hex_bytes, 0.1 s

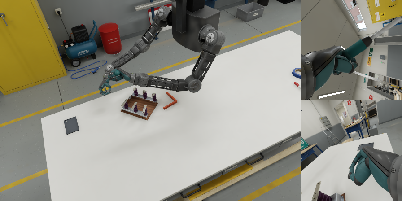R -432 1206 1259, 42 55 -72, -87 2 -49, 0, tips 18 39 106, 19 51 108, 6 44 66, -10 41 59. L -345 913 1099, -85 6 -52, 41 69 -59, 0, tips 36 -63 103, 20 -36 70, 5 -35 69, -9 -32 63. Base. Camera 1340, -6 71 70, 100 8 0

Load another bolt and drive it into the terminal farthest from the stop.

800800800800800800FF68008008008008008008008008008008008008728AD85C7107F67D1FFF800800800800800800800800800800800800800800800
